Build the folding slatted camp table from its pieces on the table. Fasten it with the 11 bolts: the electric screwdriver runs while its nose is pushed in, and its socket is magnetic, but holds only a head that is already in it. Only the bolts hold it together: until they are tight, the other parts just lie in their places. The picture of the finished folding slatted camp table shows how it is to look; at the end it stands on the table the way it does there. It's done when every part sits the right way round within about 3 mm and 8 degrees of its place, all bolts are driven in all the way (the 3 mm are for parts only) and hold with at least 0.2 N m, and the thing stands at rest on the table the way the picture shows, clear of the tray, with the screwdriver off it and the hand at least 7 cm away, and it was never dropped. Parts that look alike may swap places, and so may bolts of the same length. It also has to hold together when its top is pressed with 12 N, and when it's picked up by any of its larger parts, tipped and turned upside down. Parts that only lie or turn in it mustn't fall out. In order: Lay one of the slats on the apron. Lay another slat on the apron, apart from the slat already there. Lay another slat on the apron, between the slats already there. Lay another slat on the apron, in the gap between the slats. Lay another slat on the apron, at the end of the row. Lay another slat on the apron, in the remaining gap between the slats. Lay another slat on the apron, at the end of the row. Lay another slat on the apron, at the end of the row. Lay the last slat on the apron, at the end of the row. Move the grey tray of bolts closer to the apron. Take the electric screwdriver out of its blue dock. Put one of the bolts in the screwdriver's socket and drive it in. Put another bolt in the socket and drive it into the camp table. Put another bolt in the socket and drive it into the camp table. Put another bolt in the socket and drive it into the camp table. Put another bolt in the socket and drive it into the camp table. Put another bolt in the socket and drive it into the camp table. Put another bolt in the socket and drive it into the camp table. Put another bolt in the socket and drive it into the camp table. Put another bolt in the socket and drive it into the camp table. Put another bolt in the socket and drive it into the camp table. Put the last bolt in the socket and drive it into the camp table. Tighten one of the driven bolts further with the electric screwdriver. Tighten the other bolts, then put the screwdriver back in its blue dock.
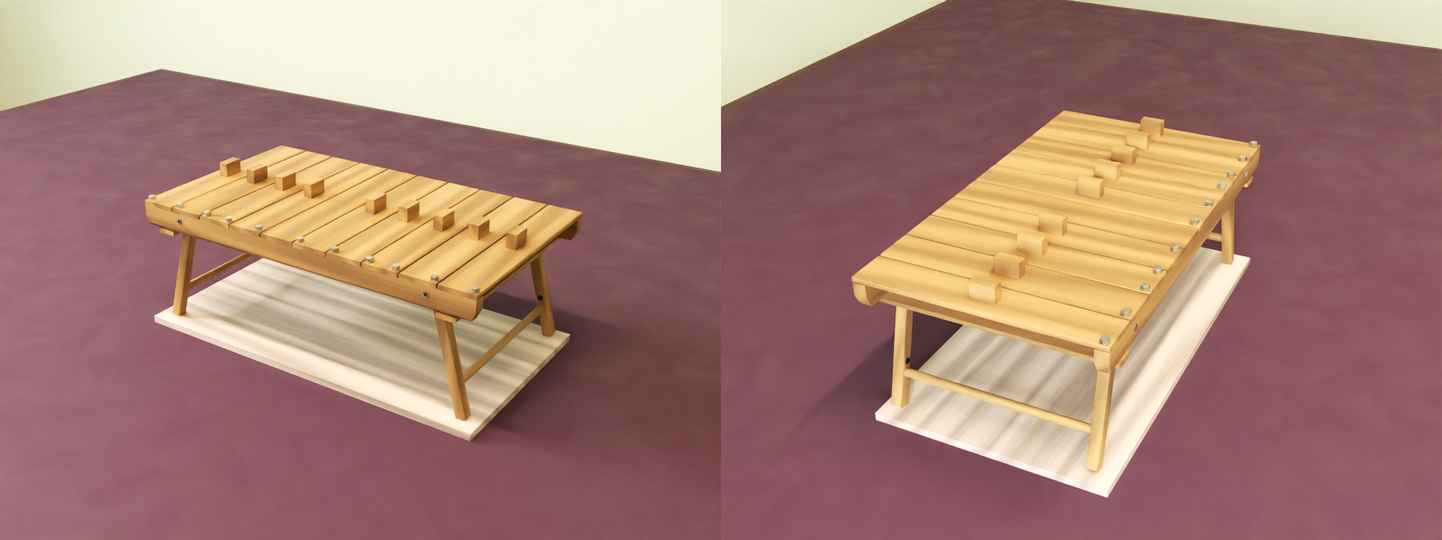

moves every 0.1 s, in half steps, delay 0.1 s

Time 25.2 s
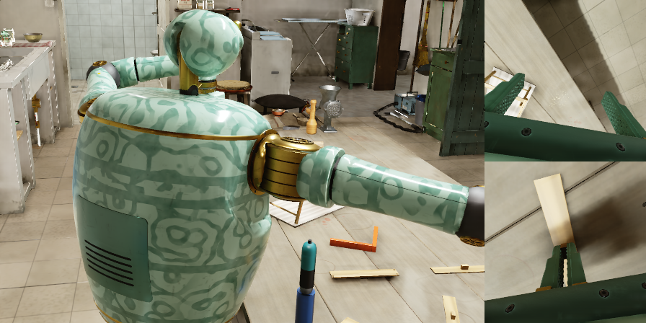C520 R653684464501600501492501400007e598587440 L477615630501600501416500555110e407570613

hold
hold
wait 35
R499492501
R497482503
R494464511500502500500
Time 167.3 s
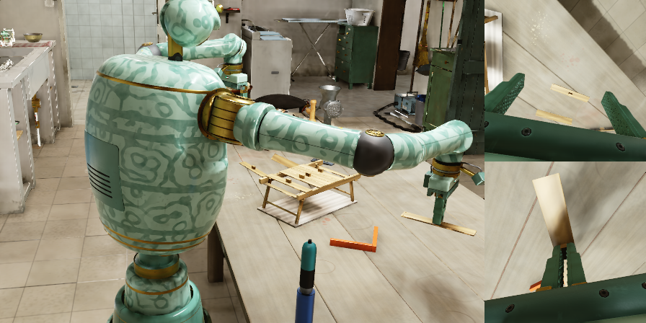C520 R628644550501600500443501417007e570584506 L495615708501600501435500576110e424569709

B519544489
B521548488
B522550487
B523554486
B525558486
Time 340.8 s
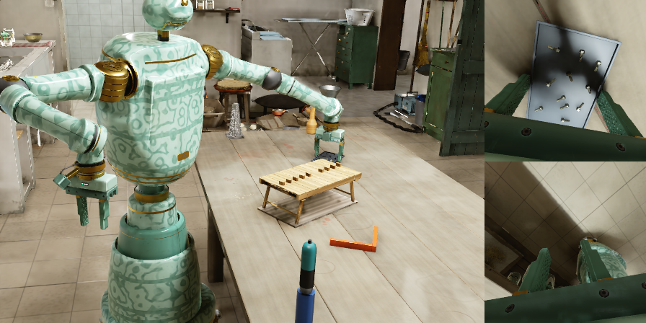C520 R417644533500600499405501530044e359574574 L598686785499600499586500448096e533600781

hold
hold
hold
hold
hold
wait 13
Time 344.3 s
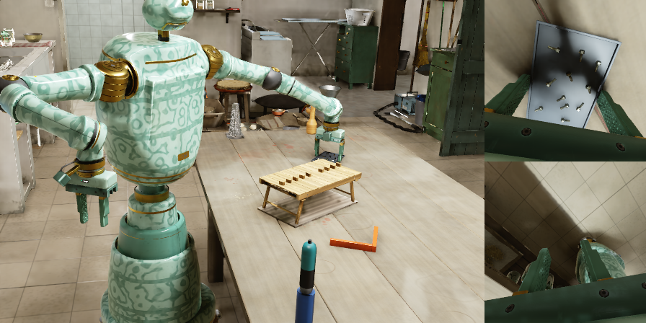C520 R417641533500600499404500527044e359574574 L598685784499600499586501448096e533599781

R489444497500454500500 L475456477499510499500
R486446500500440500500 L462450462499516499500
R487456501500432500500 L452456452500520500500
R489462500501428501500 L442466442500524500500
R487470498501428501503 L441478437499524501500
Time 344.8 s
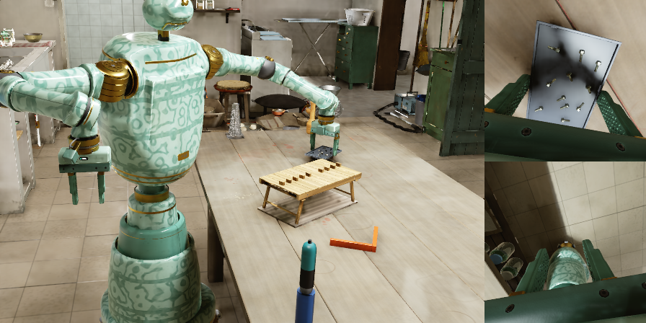C520 R415628533501600499403501477049e356571576 L590676775500600500578500437096e527590791

R484474501500428500500 L441482434499524501500
R484476501500428500500e491494508 L443484433499524501500
R484478501500428500500 L444484434499524501500
R486482500501428499504 L443484433499524501500
R487484498503428500500 L443486433500524500500
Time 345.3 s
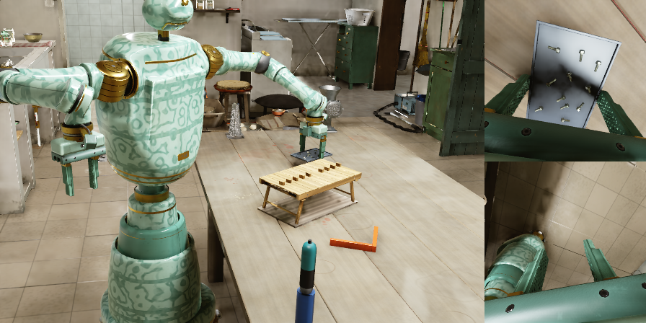C520 R412621533501600499439500421056e354569578 L575673758499600500562500421096e523586796

R486486497500428500500 L441486434499522499500
R483488497500428500500e494494505 L443484436497520500500
R482488498500430500504 L443484436499520501500
R480490499500438500500 L446484433500520500500
R480494499500450500500 L444488432499520501500
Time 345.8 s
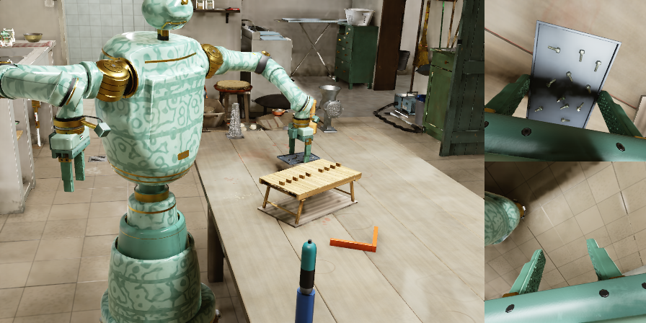C520 R408618533501600501500501400060e353566579 L560671740499600500545500411096e523586795

R484494498500466500500 L444488434499520501500
R490496501500482500500 L440492436499518501500
R494498500 L443494436500516500500
L443494433500516500500e527524461
L443492430500514500500
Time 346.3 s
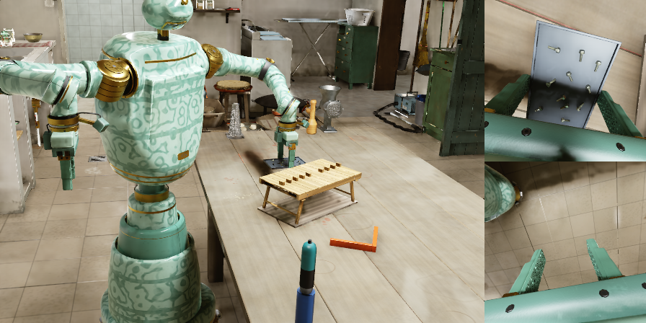C520 R405617533501600501521501402060e351564581 L546670722499600500529500404096e528592790

L443492433499510501500
L444492437499508501500
L455494449
L469494464
L482494478
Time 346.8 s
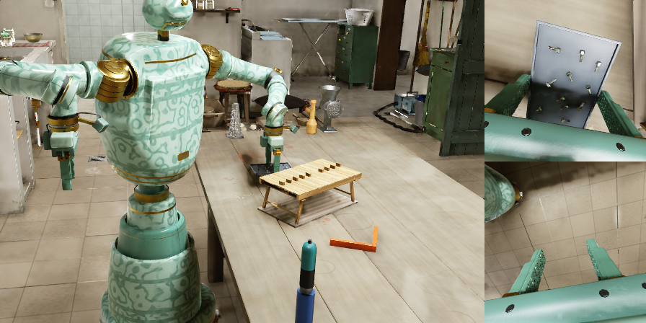C520 R405617533501600501521501402060e351564581 L533670706499600500522500402096e535600777

hold
hold
hold
hold
hold
B502496506
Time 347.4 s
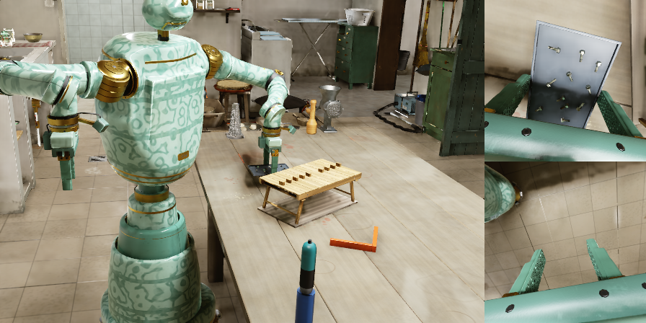C520 R406617533501600501521501402060e351564581 L532670704499600500522500402096e536601775

B504490516
B507483528
B511476538
B514469549
B517463558
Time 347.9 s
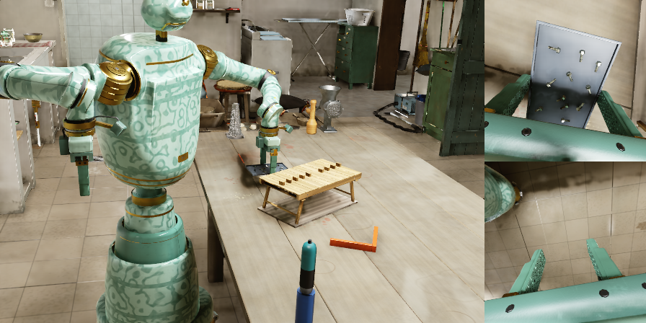C520 R420616523501600501530500405060e359564569 L529670705499600500531500405096e529601775

B520459565
B522456571
B522454574
B523452577
B524451579
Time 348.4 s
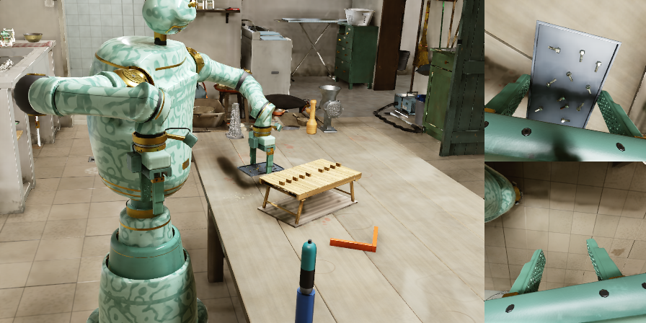C520 R463617502500600501554501416060e391564532 L522670706499600499555500416096e505601774

B524452578
B523453575
B522456571
B519460564
B517464557
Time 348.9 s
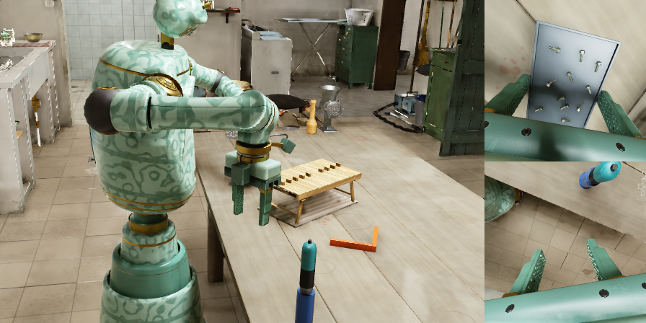C520 R515617493500600501575501434060e438564502 L515670705499600499576500435096e478601766

B514470547
B511477537
L499494501 B507483527
B504490515
hold
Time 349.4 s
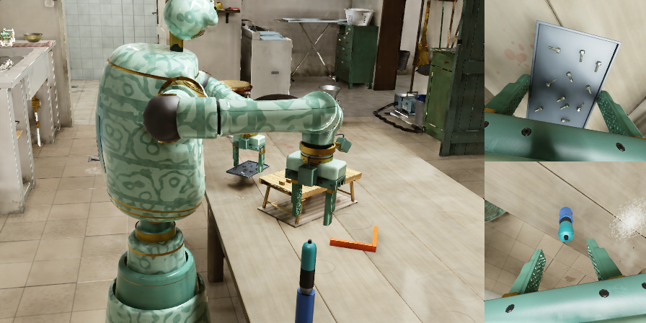C520 R542617494500600501584501445060e468564491 L511670704499600499584500446096e465601758

hold
hold
hold
hold
hold
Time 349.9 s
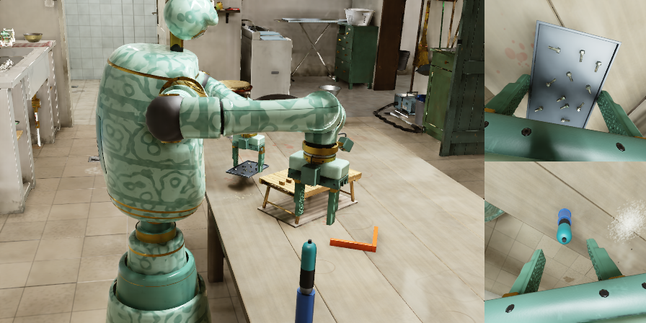C520 R542617494500600501584501446060e470564490 L511670704499600499584500446096e464601757

hold
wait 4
L499498499
L499504499
L499516499
L499526499
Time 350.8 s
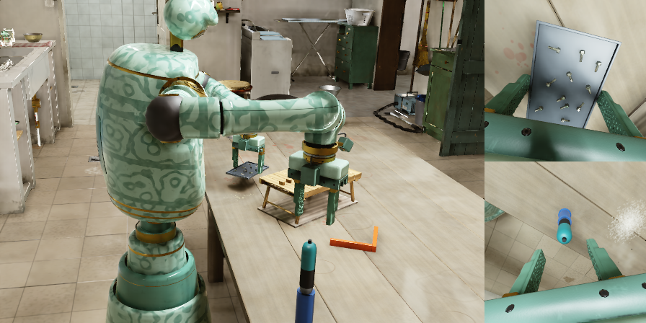C520 R542617494500600501584501446060e470564490 L511671704499600499584500446096e464602757

L499530499500502500500
L500528500
L500526500
L497522500
L497516500
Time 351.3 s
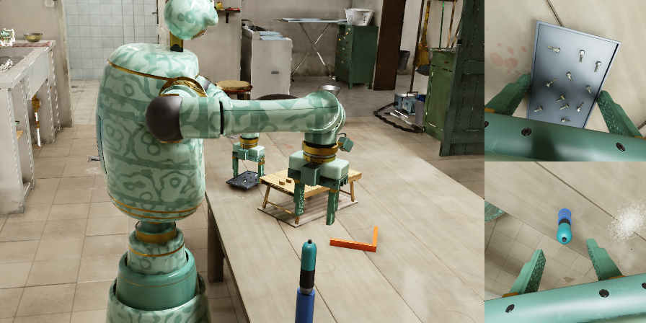C520 R542617494500600501584501446060e470564490 L511681704499600499584500446096e464607755

L499512499
L499510499
L500506500
L499502501
L499500501
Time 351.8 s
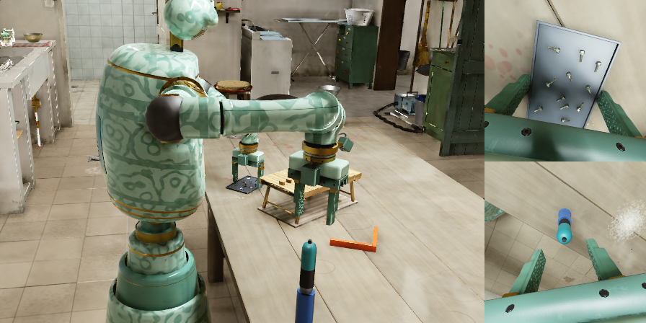C520 R542617494500600501584501446060e470564490 L511685704499600499584500446096e464608755

hold
hold
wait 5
L499500501500500500514
L499500501500500500508
hold
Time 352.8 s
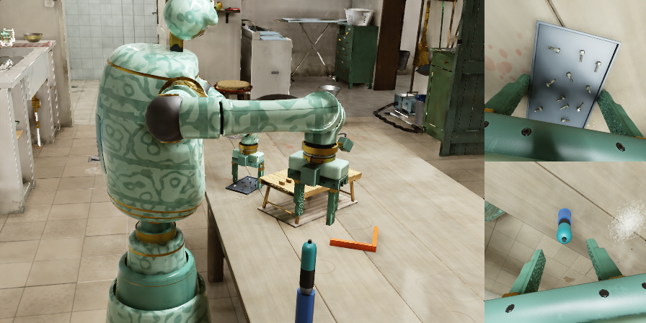C520 R542617494500600501584501446060e470564490 L511686704499600499584500446109e464608754

hold
L500500500500500500506
hold
hold
hold
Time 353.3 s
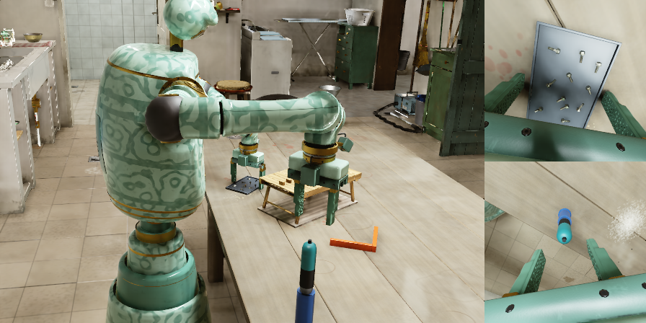C520 R542617494500600501584501446060e470564490 L511686704499600499584500446110e464608754

L499496501
L499484501
L501468504
L507444510
L512426516
L515420522
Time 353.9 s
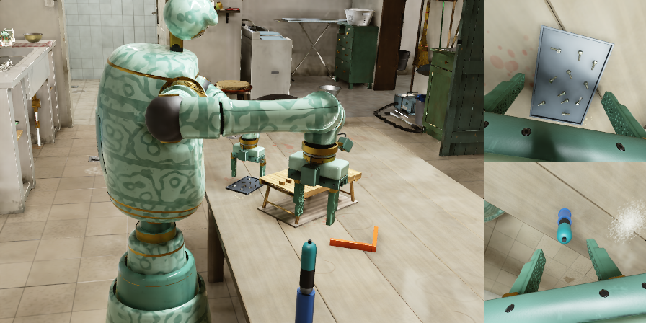C520 R542617494500600501584501446060e470564490 L511679705499600499584500446110e464605756

L516428523500502500500
L513446520
L508468514
L504484507
hold
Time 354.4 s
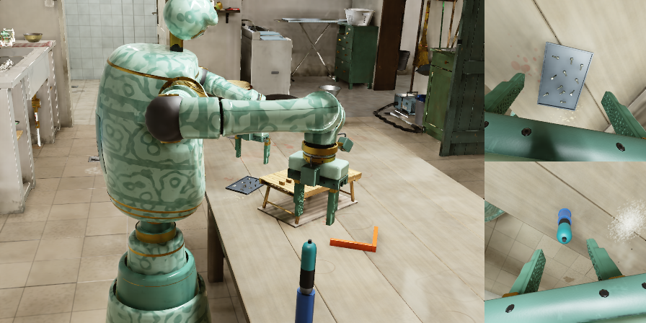C520 R542617494500600501584501446060e470564490 L515663710500600499584500445110e462597759

hold
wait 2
R500500500 L500502500
hold
R500502500e500486497 Le497488494
Re500476497 Le496480493
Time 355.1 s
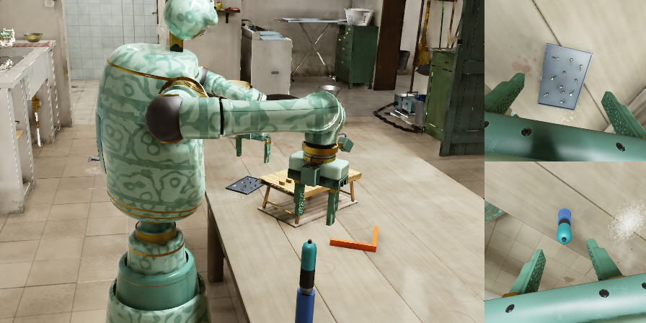C520 R542617494500600501584501446060e470564490 L515662711499600499584500445110e463597759

Re500474497 L497500500e496478490
Re500476497 Le495480491
R500498500e500472497 Le496478490
Re500474497 Le496480490
Re501476499 L500498500e497482491
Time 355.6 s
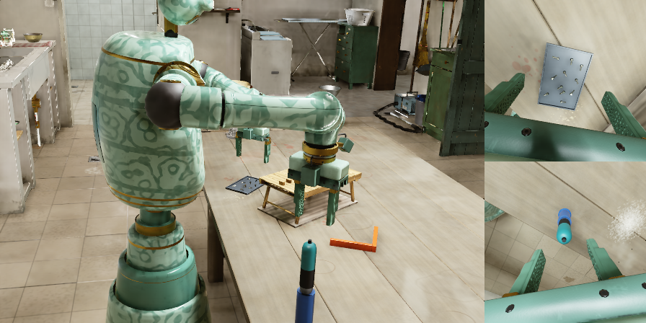C520 R542617494500600501584501446060e470557489 L515663711499600499584500445110e462591757

hold
R500498500e500484500 Le499488496
L500498500
hold
hold
